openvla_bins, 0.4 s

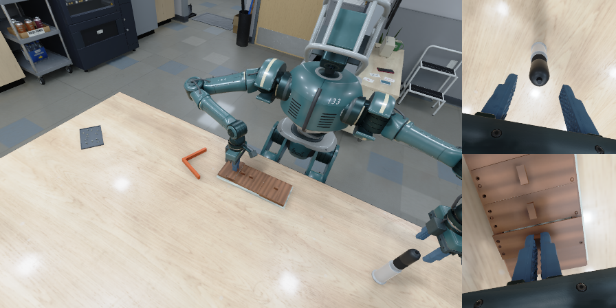R 21 59 1081, -1 73 69, -46 60 -65, 7. L 532 254 671, -8 70 71, -24 68 -69, 56. Base. Camera 1612, 9 -70 -71

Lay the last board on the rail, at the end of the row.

128 132 131 129 127 129 0 128 128 128 128 128 128 129 128 128 128
